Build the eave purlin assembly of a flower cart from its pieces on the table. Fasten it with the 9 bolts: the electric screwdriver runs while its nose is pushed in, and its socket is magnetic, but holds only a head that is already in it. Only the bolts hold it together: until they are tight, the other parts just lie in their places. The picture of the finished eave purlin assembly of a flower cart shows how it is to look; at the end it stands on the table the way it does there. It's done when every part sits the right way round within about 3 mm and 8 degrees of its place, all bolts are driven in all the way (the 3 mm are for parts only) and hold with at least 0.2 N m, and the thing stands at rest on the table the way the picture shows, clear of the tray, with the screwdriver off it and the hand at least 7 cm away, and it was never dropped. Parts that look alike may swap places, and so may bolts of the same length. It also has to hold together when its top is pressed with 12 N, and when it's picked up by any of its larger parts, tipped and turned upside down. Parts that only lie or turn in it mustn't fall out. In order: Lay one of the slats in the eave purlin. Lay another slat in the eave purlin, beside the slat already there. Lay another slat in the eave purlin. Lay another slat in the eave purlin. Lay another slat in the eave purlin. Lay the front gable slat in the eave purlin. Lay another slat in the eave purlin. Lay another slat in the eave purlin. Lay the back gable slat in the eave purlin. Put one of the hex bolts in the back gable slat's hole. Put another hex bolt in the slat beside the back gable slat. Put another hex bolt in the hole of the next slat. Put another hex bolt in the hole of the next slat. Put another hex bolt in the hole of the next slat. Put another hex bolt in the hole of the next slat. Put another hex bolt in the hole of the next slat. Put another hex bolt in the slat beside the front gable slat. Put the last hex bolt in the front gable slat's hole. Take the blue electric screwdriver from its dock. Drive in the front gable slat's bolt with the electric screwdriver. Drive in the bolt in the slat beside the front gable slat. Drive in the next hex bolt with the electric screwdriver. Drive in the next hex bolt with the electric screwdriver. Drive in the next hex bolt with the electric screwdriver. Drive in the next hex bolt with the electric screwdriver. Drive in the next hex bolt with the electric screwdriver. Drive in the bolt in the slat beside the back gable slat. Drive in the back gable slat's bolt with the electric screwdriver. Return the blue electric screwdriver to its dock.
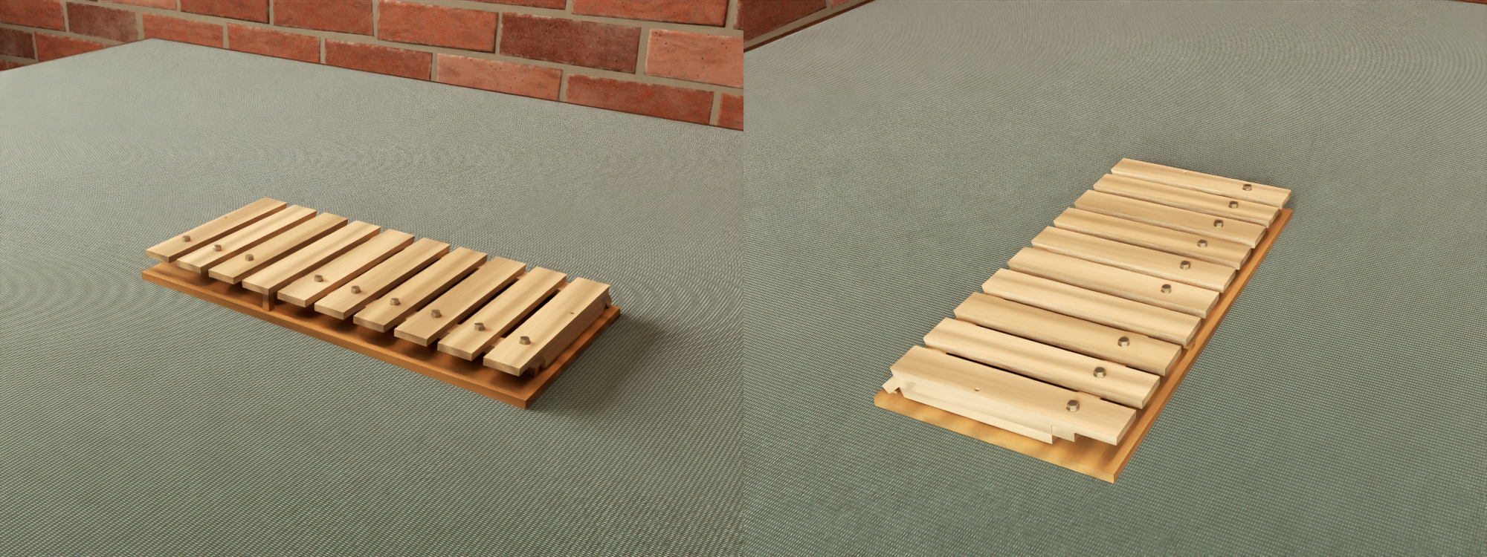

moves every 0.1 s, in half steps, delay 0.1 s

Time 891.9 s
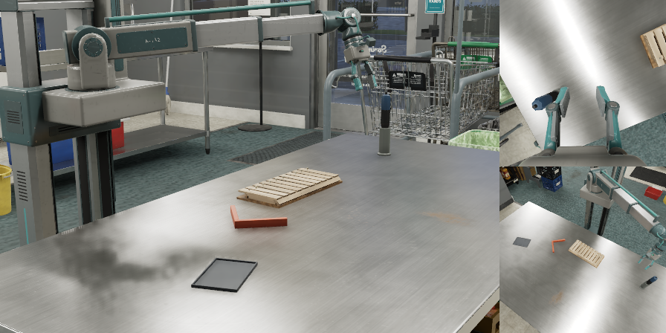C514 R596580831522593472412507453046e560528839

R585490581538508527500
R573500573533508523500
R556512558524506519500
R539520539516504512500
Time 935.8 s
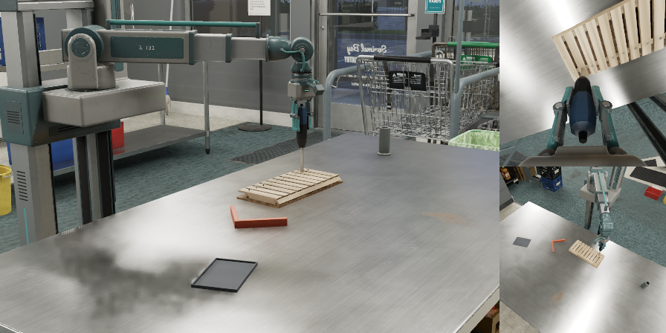C514 R536602768501600501414502449030e510544768

R461508466526500468500
R457512461530500466500
R458514462530500466500
R462512468526500470500
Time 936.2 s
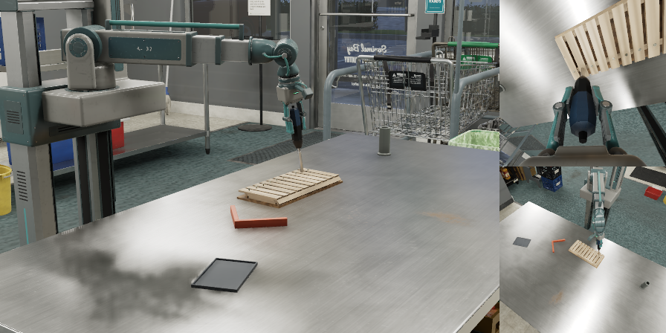C514 R530602763516598515416522451030e496545758

R473510478518500477500
R483506485511500487500
R493496492505500494500
R499488497500500500500
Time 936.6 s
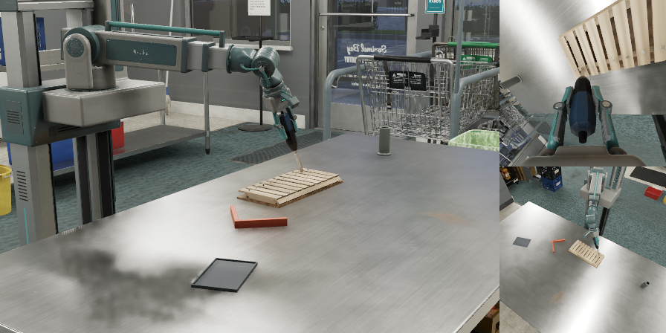C514 R525604759530592526420540455030e484550750

R502480501496500503500
R506476505491500509500
R511472510485500517500
R515474514480500523500
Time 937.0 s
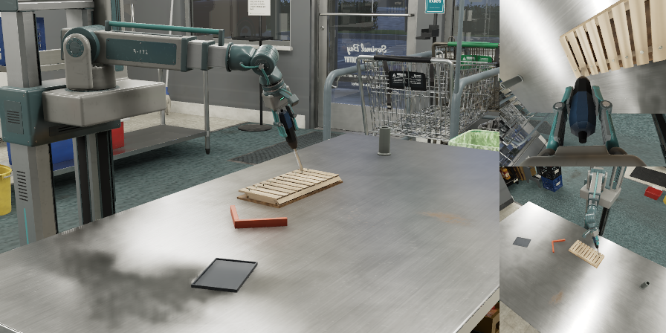C514 R525602759529592525420538454030e484547750

R521478517475500528500
R521482517474500532500
R519488516474500532500
R517492515475500528500
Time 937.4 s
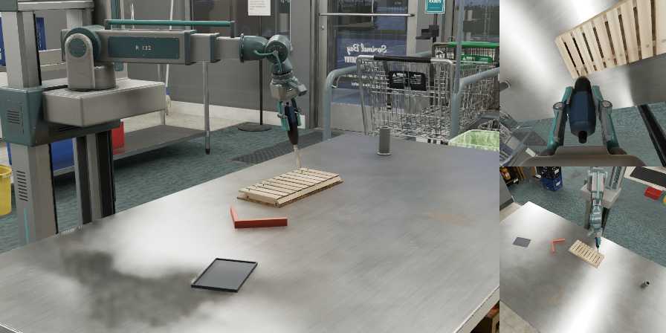C514 R528598761516598514416520450030e494542757

R514498511481500522500
R510500507486500515500
hold
hold
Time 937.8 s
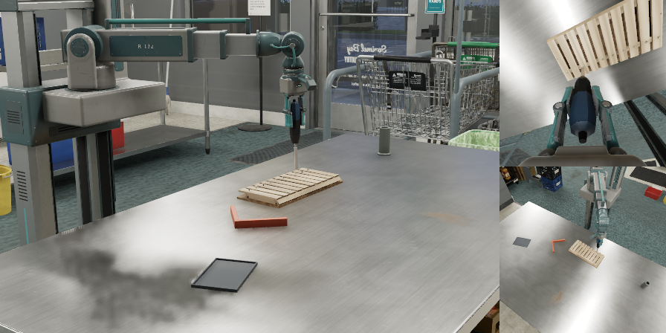C514 R531598763502600502414502449030e505540764

R499498502
hold
hold
hold
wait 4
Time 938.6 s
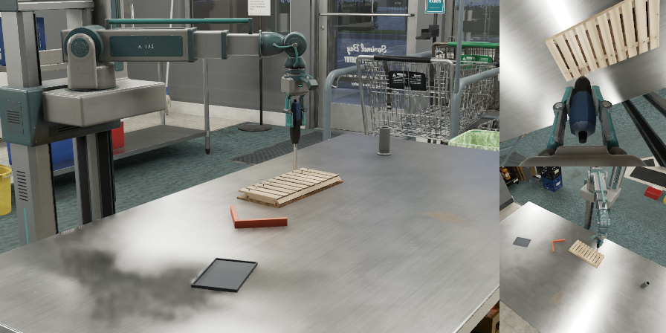C514 R531598763500600500414500449030e506541765

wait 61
R502502496
R503504495
R503506493
hold
R499504497
